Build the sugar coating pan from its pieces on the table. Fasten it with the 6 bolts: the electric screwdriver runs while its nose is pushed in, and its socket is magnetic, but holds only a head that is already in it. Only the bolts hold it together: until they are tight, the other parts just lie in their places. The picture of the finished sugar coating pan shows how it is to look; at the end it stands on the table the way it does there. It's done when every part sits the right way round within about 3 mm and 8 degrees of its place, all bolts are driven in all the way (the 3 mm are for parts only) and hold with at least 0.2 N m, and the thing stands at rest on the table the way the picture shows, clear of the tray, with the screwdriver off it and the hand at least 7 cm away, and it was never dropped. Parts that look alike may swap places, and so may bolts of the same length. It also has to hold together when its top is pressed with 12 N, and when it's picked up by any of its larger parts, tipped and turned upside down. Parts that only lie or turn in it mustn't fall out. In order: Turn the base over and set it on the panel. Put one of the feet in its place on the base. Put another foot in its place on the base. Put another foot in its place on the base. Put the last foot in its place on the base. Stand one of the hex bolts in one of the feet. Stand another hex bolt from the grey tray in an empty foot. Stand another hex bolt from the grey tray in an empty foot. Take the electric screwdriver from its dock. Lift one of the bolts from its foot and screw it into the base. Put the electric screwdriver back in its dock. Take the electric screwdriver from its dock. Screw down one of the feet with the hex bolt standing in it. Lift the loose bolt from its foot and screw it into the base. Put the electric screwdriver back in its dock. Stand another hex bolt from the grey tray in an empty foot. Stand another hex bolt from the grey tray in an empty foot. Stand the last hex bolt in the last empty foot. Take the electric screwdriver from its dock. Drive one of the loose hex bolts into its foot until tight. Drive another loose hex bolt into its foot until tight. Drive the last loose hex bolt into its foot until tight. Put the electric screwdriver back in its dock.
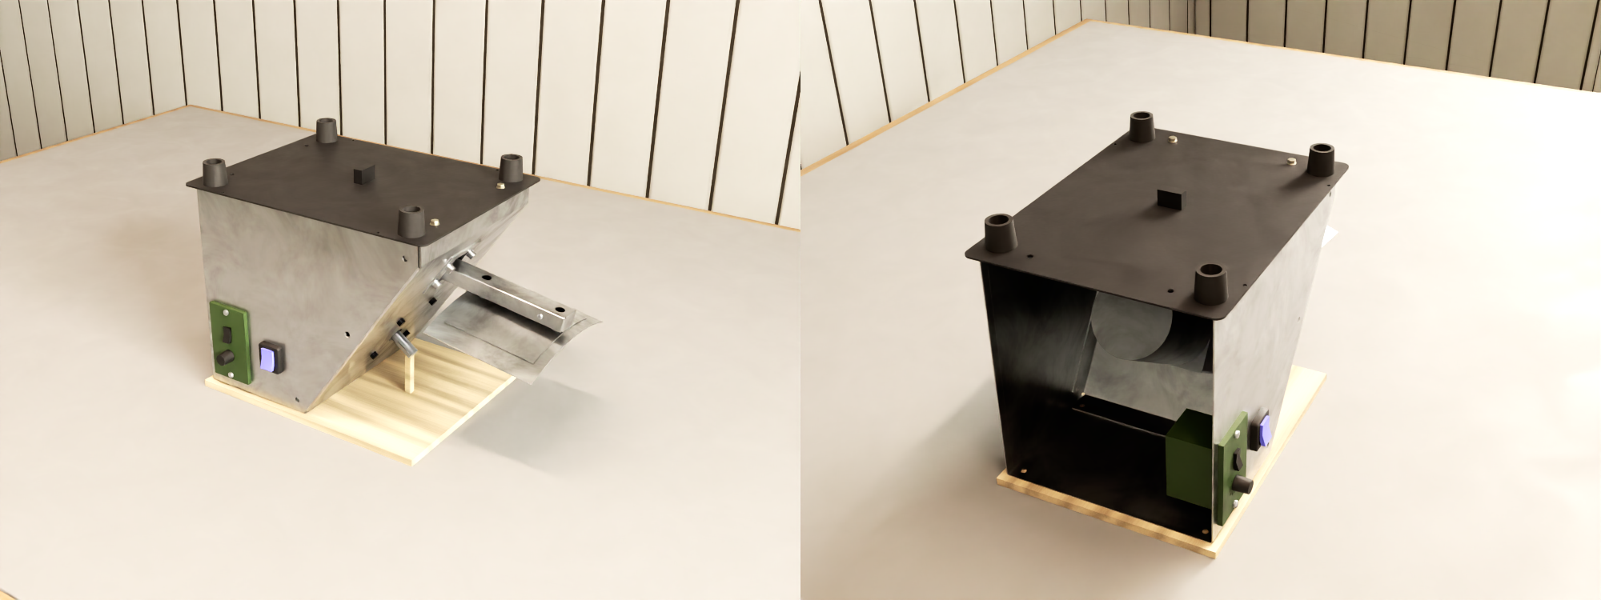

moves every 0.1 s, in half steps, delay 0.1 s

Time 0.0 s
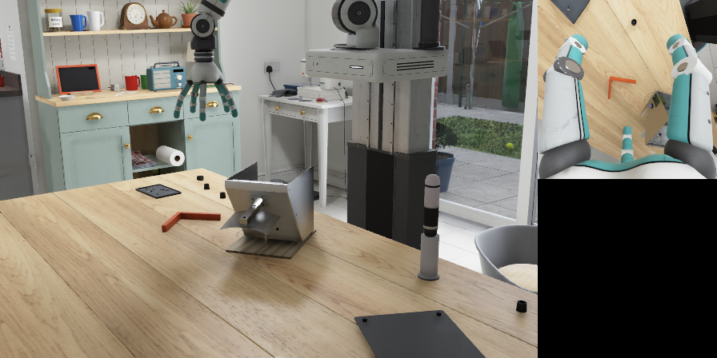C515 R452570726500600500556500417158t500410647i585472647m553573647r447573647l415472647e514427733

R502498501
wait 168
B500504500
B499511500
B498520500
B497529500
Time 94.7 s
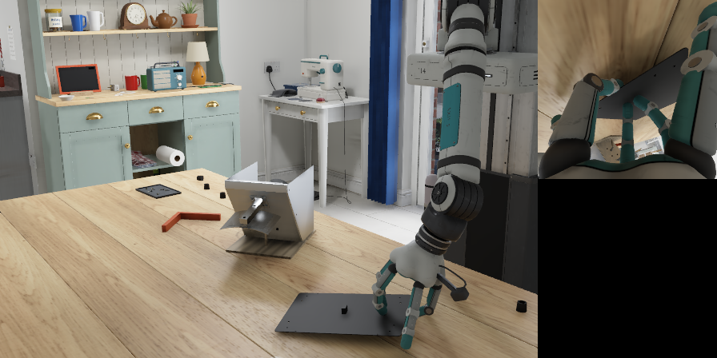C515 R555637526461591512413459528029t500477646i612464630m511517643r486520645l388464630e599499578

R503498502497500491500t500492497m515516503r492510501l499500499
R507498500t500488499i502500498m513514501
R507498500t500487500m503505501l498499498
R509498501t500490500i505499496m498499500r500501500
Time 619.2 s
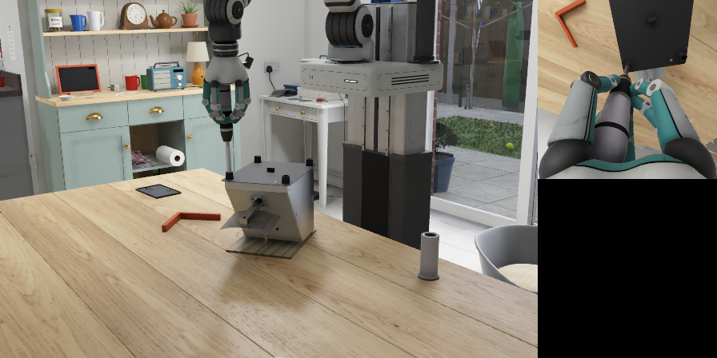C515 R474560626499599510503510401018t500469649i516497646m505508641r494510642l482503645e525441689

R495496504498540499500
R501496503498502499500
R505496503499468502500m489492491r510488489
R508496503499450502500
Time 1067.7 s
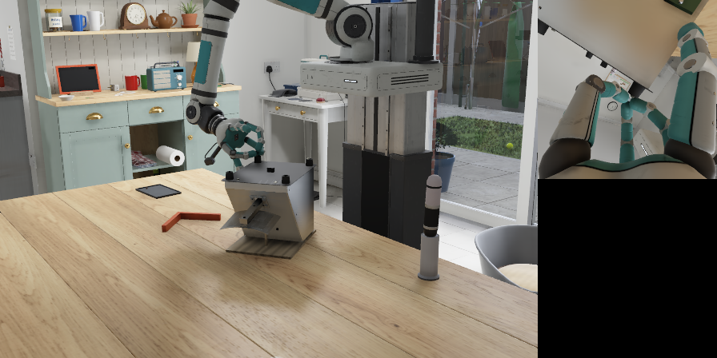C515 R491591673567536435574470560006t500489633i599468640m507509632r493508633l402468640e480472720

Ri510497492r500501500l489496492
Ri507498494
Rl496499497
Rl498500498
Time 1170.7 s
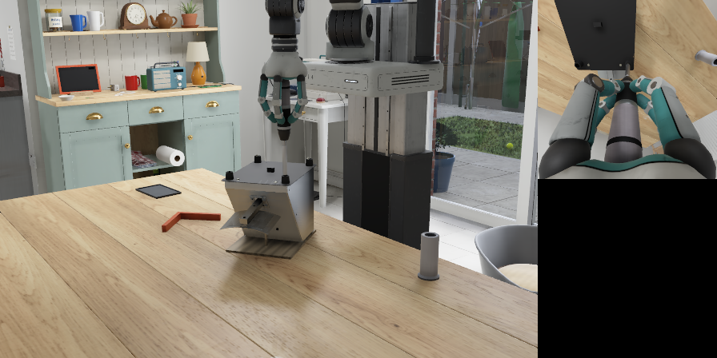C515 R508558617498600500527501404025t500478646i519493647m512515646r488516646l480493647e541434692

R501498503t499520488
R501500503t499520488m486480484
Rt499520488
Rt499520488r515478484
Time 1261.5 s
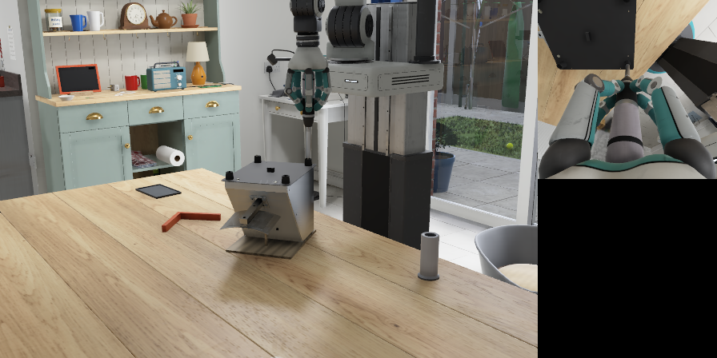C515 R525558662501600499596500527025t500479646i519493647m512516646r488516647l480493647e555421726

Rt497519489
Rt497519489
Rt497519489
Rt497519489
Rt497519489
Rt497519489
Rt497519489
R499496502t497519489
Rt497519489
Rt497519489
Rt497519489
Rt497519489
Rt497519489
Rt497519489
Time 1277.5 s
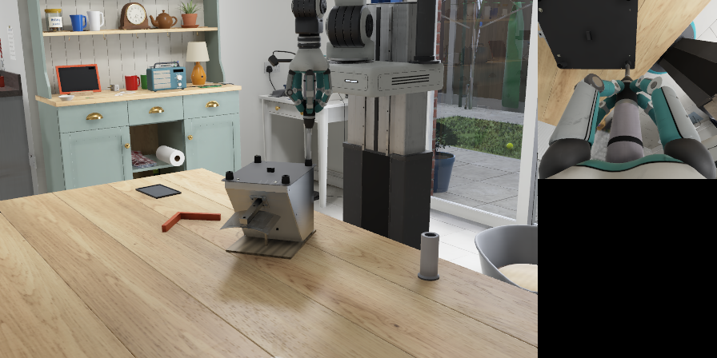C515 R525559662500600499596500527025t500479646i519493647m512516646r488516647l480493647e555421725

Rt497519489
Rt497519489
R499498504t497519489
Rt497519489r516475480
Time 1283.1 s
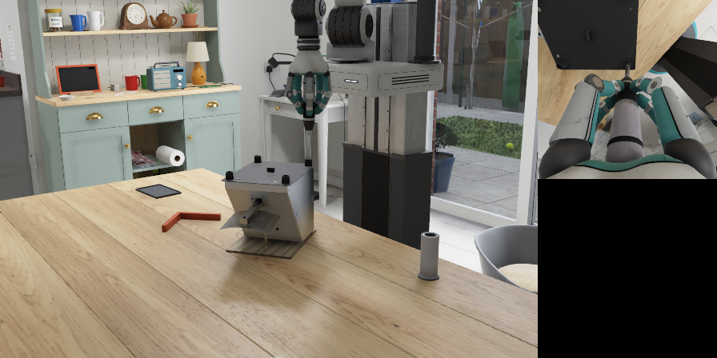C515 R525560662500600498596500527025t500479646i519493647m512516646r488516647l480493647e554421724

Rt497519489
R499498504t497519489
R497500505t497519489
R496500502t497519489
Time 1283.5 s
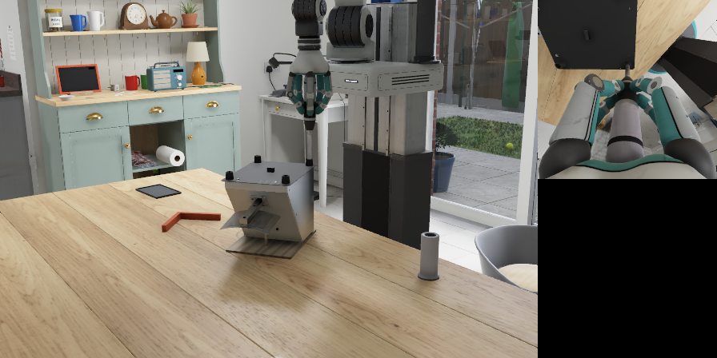C515 R525560662500600498596500527025t500479646i519493647m512516646r488516647l480493647e554421725

R497502501t497519489
R498502499t497519489
Rt497519489
R501500498t497519489
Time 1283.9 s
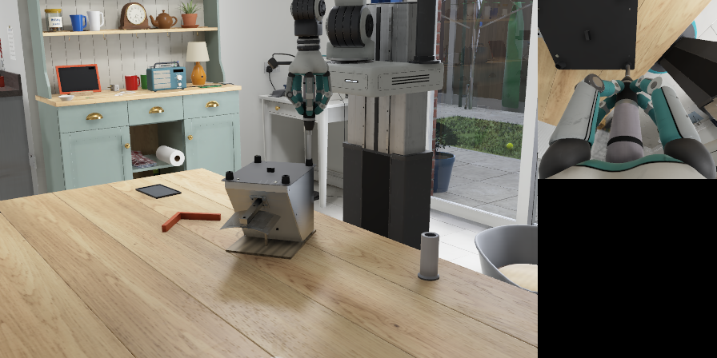C515 R525560662501600498596500527025t500479646i519494647m512516646r488516647l480493647e554421724

R503498499t497519489
R503498502t497519489l530508480
R504500505t497519489
R503498507t497519489l529508481
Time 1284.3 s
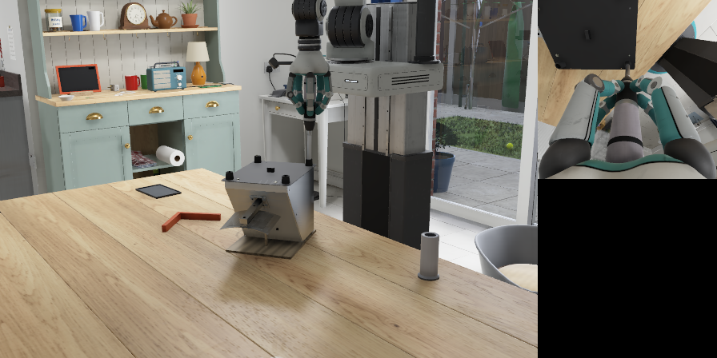C515 R525560662500600499596500527025t500479646i519493647m512516646r488516646l480493647e554421724

R500498507t497518489r516474479
R497498508t497518489
R494498505t497519489r516475480
R493498503t497519489
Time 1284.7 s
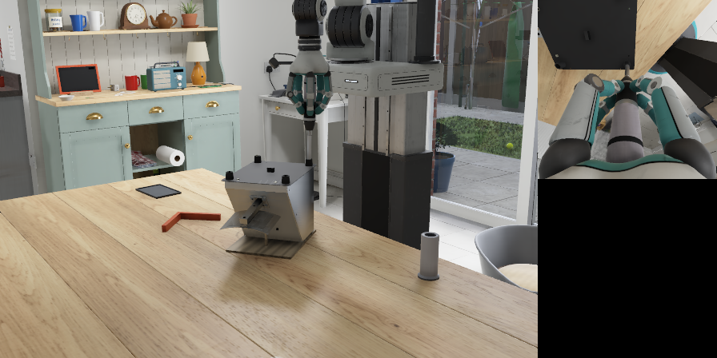C515 R525560663500600498596501527025t500478646i519493647m512516646r488516646l480493647e554421725

R496498499t497519489
R498498496t497519489
R501498496t497519489
R504498498t497519489
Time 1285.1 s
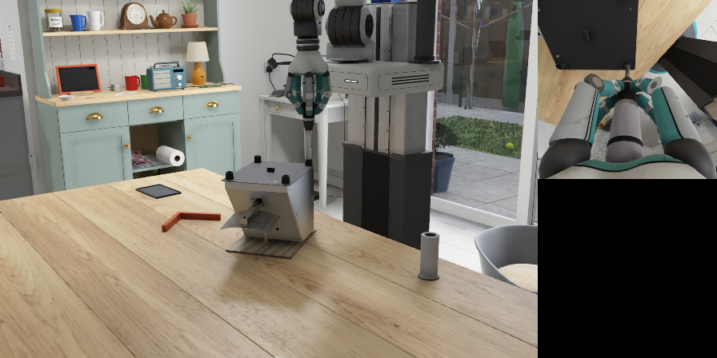C515 R525560662501600498596500527025t500479646i519494647m512516646r488516647l480493647e554421724

R504498501t497519489
R505498503t497519489l530508480
R504498505t497519489
R503498507t497519489r516474479l529508481
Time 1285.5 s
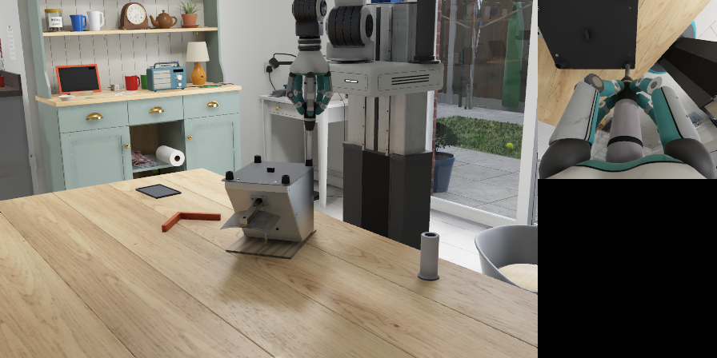C515 R526560662500600499596500527025t500479646i519493647m512516646r488516646l480493647e554421724

R500498507t497519489
R498498503t497518490
R496498502t497519490r516475480
Rt497519489
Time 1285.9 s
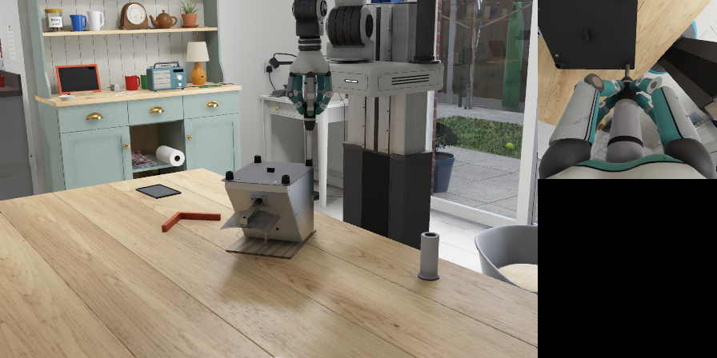C515 R525560662500600498596501527025t500479646i519493647m512516646r488516646l480493647e554421725

Rt497519489
Rt497519489
Rt497519489
Rt497519489
Rt497519489
Rt497519489
Rt497519489
R499500502t497519489
R499502502t497519489
R501506503t497519489
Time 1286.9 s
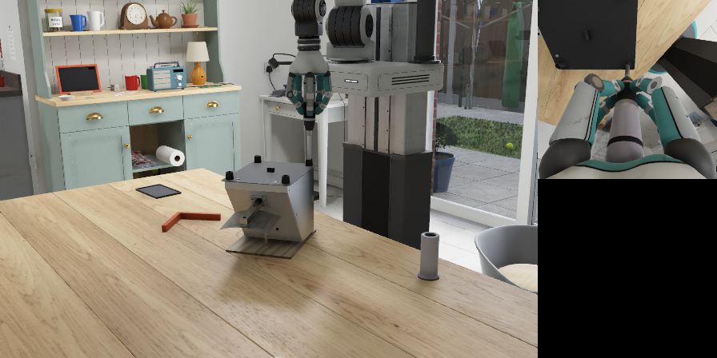C515 R525560662500600498596500527025t500479646i519493647m512516646r488516646l480493647e554421724

R501506503t497519489
Rt497519489
R501504503t497519489
Rt497519489
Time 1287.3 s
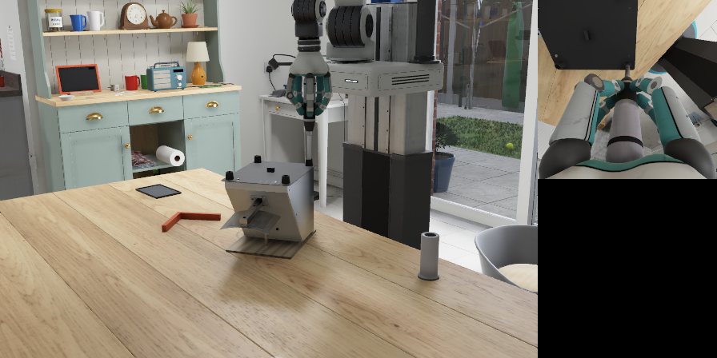C515 R525561662500600498596500527025t500479646i519493647m512516646r488516646l480493647e554421724

R499506502t497519489
Rt497519489
Rt497519489
R501504503t497519489
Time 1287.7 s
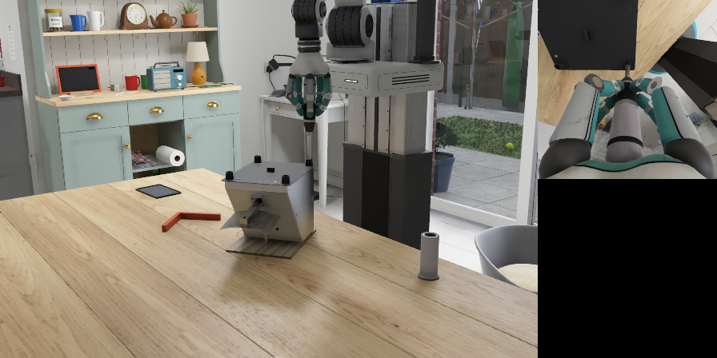C515 R525561662500600499596500527025t500479646i519493647m512516646r488516646l480493647e554422723

R499506504t497519489
Rt497519489
Rt497519489l529507481
R501506503t497519489
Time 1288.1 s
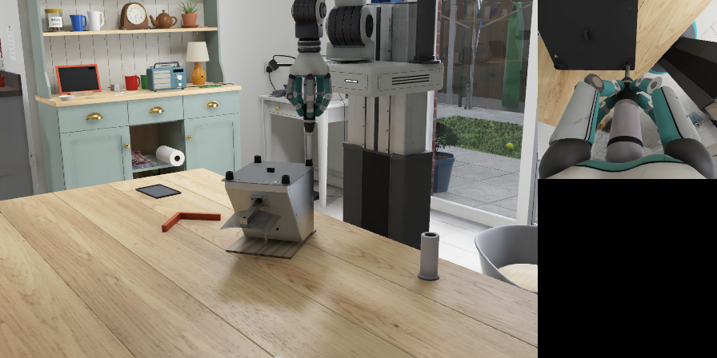C515 R525561662500600498596500527025t500479646i519493647m512516646r488516646l480493647e554422723

Rt497519489
Rt497519489
Rt497519489
R498506503t497519489
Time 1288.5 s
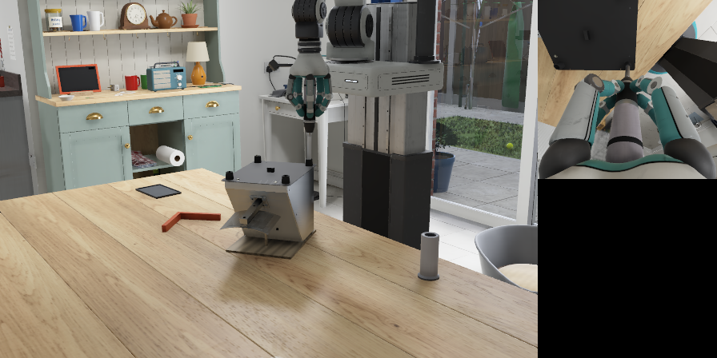C515 R525562662500600498596500527025t500479646i519493647m512516646r488516646l480493647e553422723

Rt497519489
R501506503t497519489
Rt497519489
Rt497519489
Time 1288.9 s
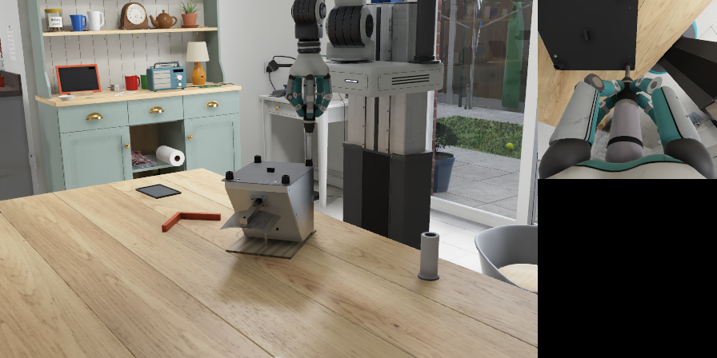C515 R525562662500600498596500527025t500479646i519493647m512516646r488516646l480493647e553422723

Rt497519489
Rt497519489
Rt497519489
Rt497519489
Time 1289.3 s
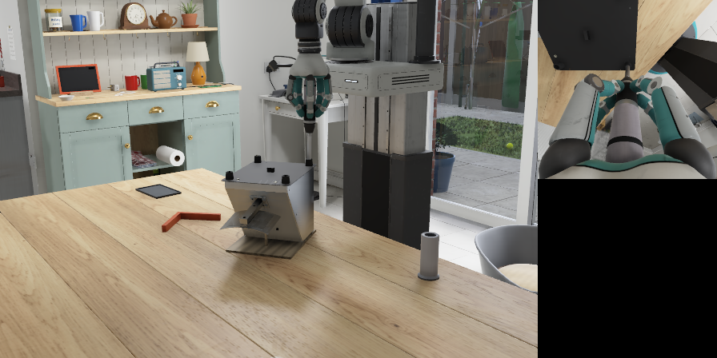C515 R525562662500600499596500527025t500479646i519493647m512516646r488516646l480493647e553422723

Rt497519489
Rt497519489
Rt497519489
R499506504t497519489
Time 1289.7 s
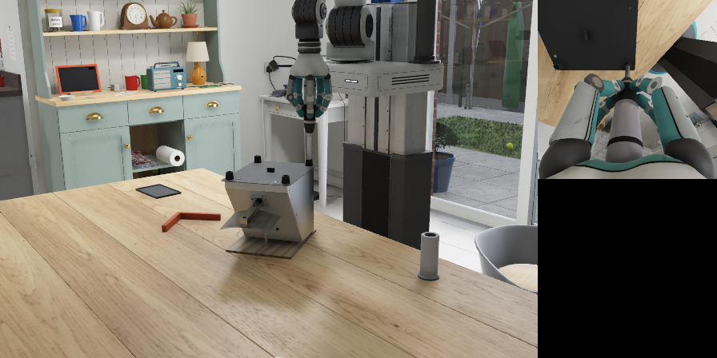C515 R525562662500600499596500527025t500479646i519493647m512516646r488516646l480493647e553422723

Rt497519489
Rt497519489
R499506502t497519489
Rt497519489
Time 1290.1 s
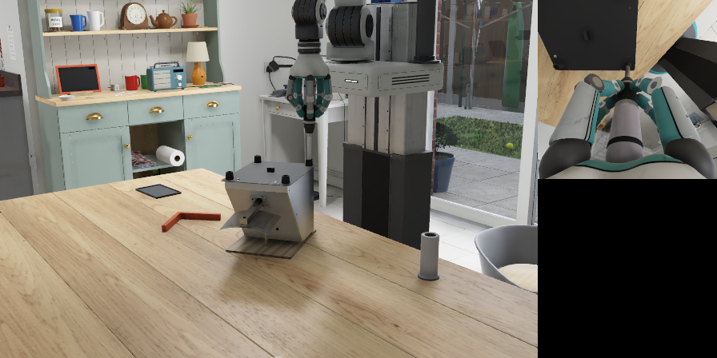C515 R525562662500600498596500527025t500479646i519493647m512516646r488516646l480493647e553422723

Rt497519489
Rt497519489
Rt497519489
R499506504t497519489
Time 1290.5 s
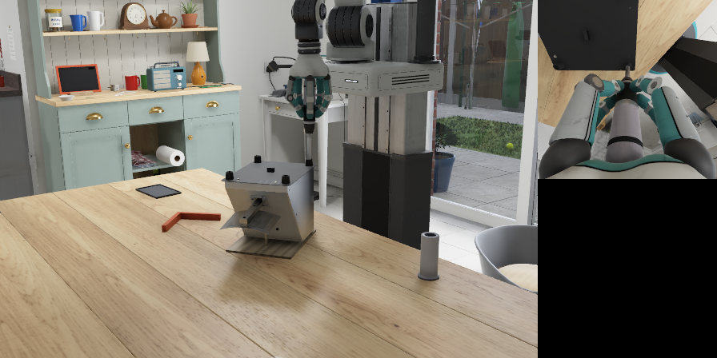C515 R525562662500600499596500527025t500479646i519493647m512516646r488516646l480493647e553422722

Rt497519489
Rt497519489
R501506503t497519489
Rt497519489
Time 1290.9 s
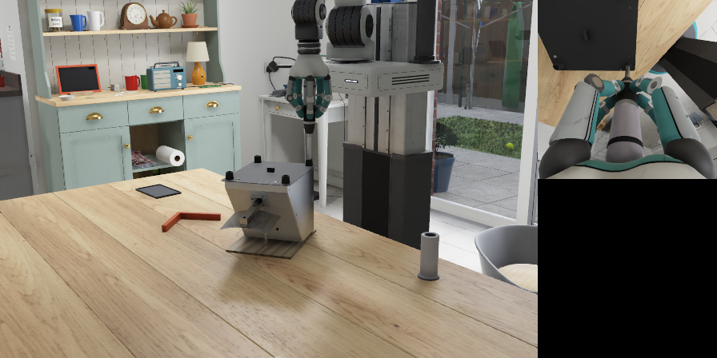C515 R525562662500600498596500527025t500479646i519493647m512516646r488516646l480493647e553422722

Rt497519489
Rt497519489
R499506504t498519489i473512482m484486488r513472479l532505478
Rt498518490i474515482m480488489r510471480l532502479
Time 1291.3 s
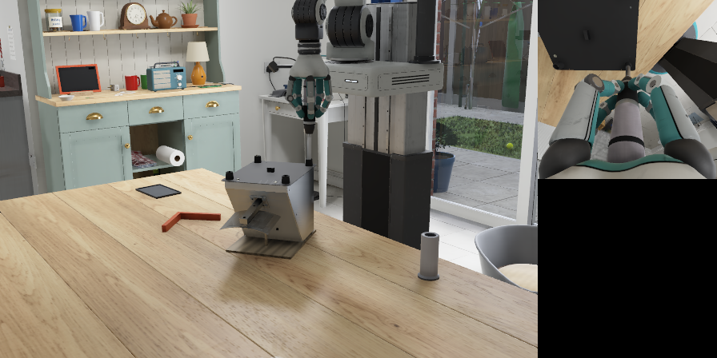C515 R525562662500600498596500528025t500479646i519489647m517513646r493518646l481497646e553422722

R499506504t498519489m481487488l528502482
Rt498519489r511473481
R501508503t498519489m484485488l528505482
Rt498518490
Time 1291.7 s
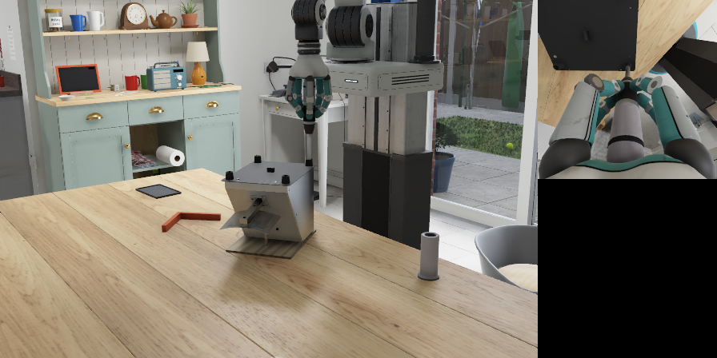C515 R525562662500600498596500528025t500479646i520493647m513515646r489516646l481493646e553422722

R501506503t498518490
Rt498519490
Rt498519489
Rt498519489m484485488
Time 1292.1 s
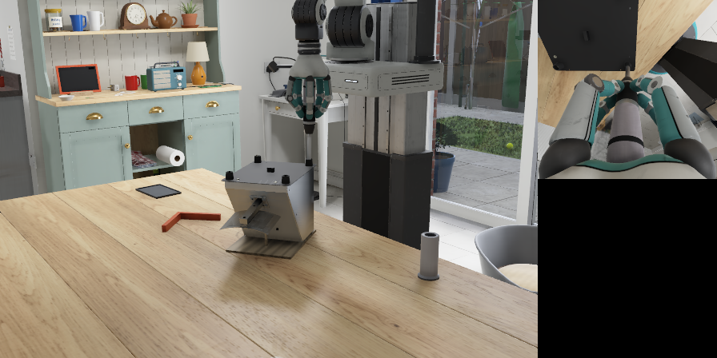C515 R525562662500600499596500527025t500479646i520493647m513515646r489516646l481493646e553422722

Rt498519489r512474481l528506482
Rt498519489
Rt498519489
Rt498519489
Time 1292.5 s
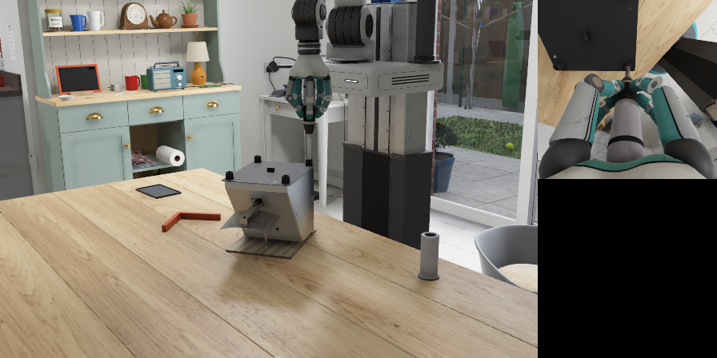C515 R525562662500600499596500527025t500479646i520493647m512516646r489516646l480493646e553422722

Rt498519489
Rt498519489
Rt498519489
Rt498519489
Rt498519489
Rt498519489
Rt498519489l528507482
Rt498519489
Rt498519489
Rt498519489
Rt498519489
Rt498519489r512473481
Rt498519489
Rt498519489
Rt498519489
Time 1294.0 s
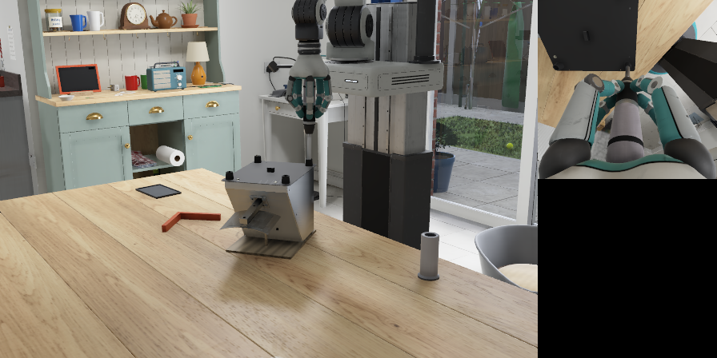C515 R525562662500600499596501527025t500479646i520493647m512516646r488516646l480493647e553422722

Rt498519489
Rt498519489i473511481
Rt498519489m485484487
Rt498519489
Rt498519489
R501504503t498519489
R499496502t498519489
R499492502499500497500t498519489
R499494502t498519489
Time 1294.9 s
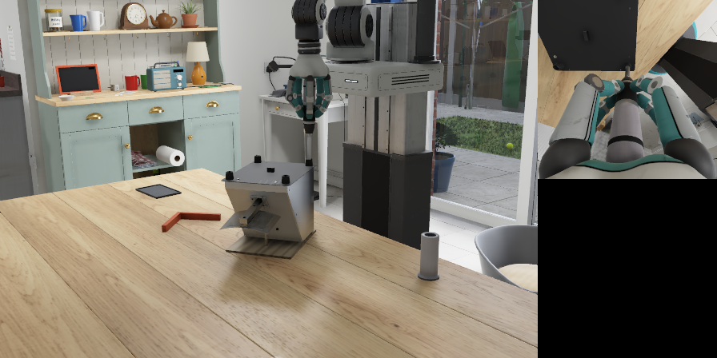C515 R525562662500600499596500527025t500479646i519493647m512516646r488516646l480493647e553422723

Rt498519490l528508482
Rt498519490i473510482
Rt498519489
Rt498519489
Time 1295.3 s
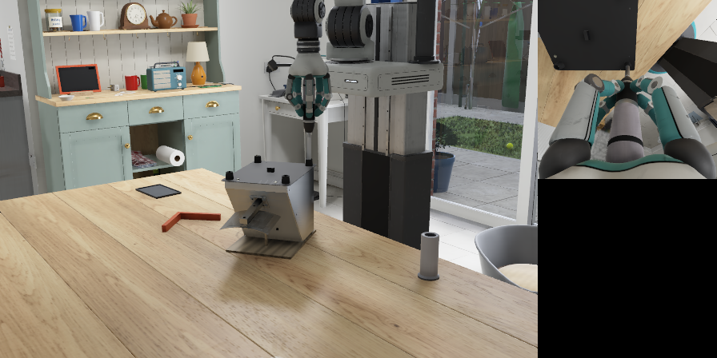C515 R525561662501600499596500528025t500478646i519494647m512516646r488516646l480493647e553422723

Rt498519489r512474482
Rt498519489
Rt498519489
Rt498519489
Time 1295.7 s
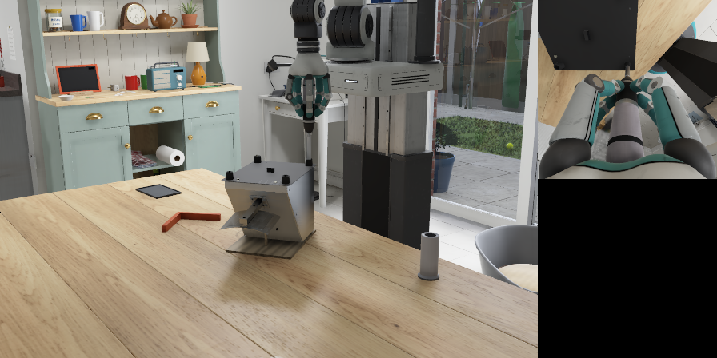C515 R525561662501600499596500528025t500478646i519494647m512516646r488516646l480493647e553422723

Rt498519489
Rt498519489
Rt498519489r513474482l528509482
Rt498519489
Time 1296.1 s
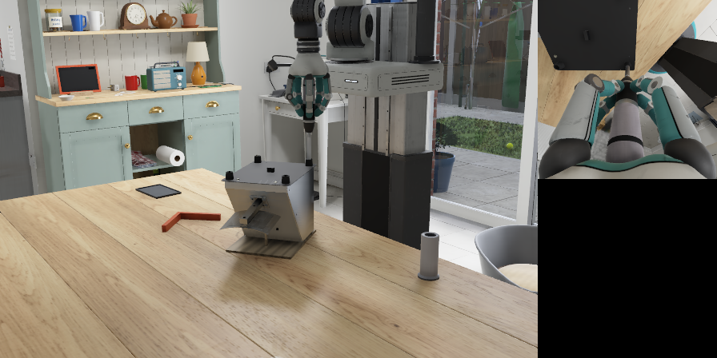C515 R525561662501600499596500528025t500478646i519494647m512516646r488516646l480493647e553422723

Rt498519489
Rt498519489r513474481
Rt498519489
Rt498519489
Rt498519489i473509482
Rt498519489
Rt498519489
Rt498519489
Rt498519489
Rt498519489
Rt498519489
Rt498519489
Rt498519489
Rt498519489
Rt498519489
Rt498519489m486483488
Rt498519489
Rt498519489
Rt498519489m486483487r514475481
Rt498519489
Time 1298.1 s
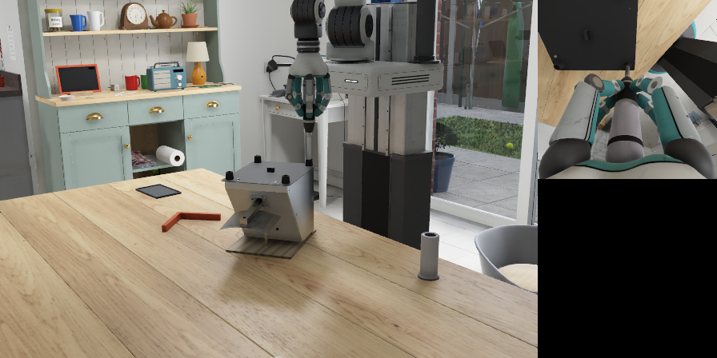C515 R525561662501600499596500527025t500478646i519493647m512516646r488516646l480493647e553422723

Rt498519489
Rt498519489r514474481
Rt498519489
R502492501t498519489l528509482
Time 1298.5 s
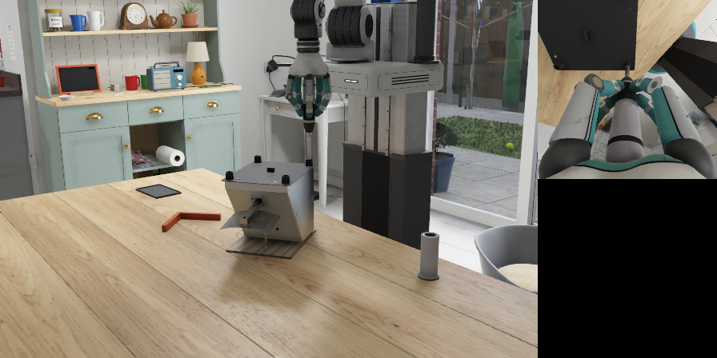C515 R525561662501600499596500527025t500478646i519493647m512516646r488516646l480493647e553422723

R502484501t498520489r514475481
R502470501t498520489r514474481
R499458504t498519488r514475481
R490452508498508499500t498519489
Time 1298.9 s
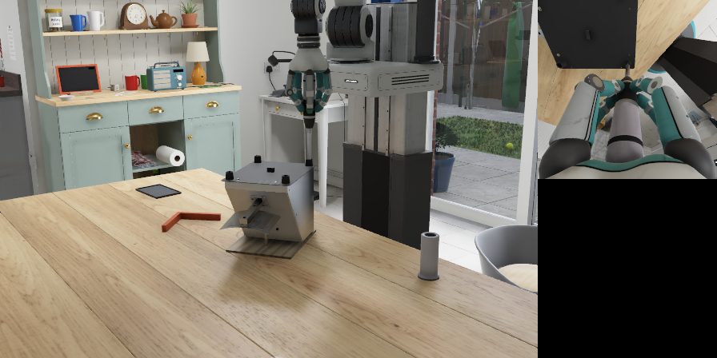C515 R525557662501600499596500527025t500479646i519494647m512516646r488516646l480493647e555421725

R478450511499518497500t498519489
R462464513501538496500t498519489
R451484515502560494500t498519489
R450496517502570494500t498519489i473508482
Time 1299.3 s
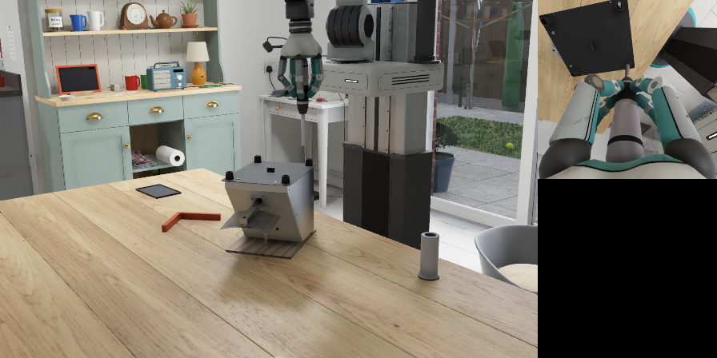C515 R519549664503600498600497507025t500479646i519494647m511516646r488516646l480493647e557421732

R454498517502572494500t498519489r514475482
R459498518503572492500t498519489
R460500519505570493500t498519489
R463498516505570493500t498519489
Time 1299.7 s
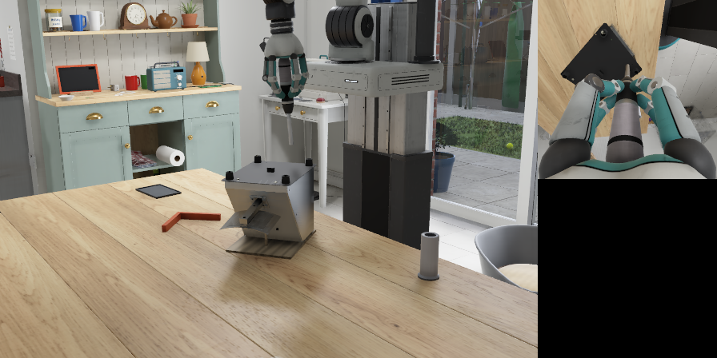C515 R510549667508600497588492454025t500479646i519494647m511516646r488516647l480493647e555421729

R465498515506570492500t498519489
R465496515507572493500t498519489m487482487
R465496515507572493500t498519488
R467496514507570493500t498519488
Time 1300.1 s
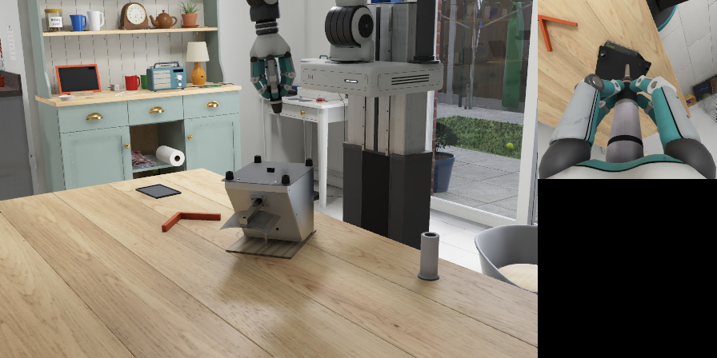C515 R502549670512599497551491415025t500479646i519493647m512516646r488516647l480493647e551421727

R467496514507570493500t498519488
R468496515510570492500t498519489
R468496515510570492500t498519489
R465496515510570492500t498519489r515475481
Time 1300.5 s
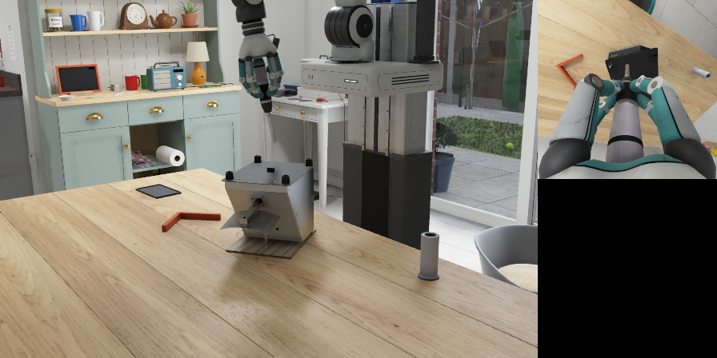C515 R495549672516599496501496400025t500479646i519493647m512516646r488516646l480493647e547422725

R464498514513570492500t498519489
R465498515513570492500t498519489
R465498515513570492500t498519489
R463496516513570492500t498519489r514475482
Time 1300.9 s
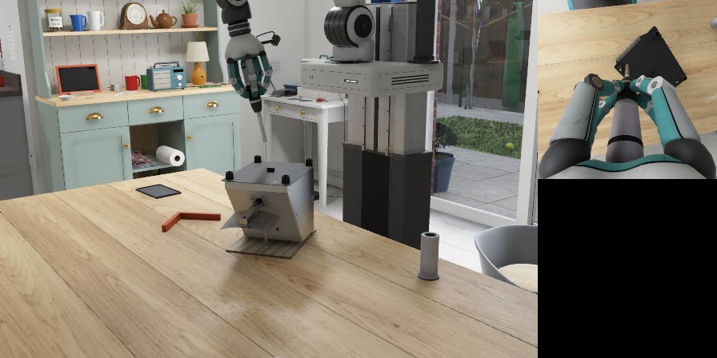C515 R488549675520598496450506414025t500479646i519493647m512516646r488516646l480493647e541423722

R460498516514570490500t498519489
R459508518516568491500t498519489
R462518517516566491500t498519489l528509481
R472526512512550493500t498519489
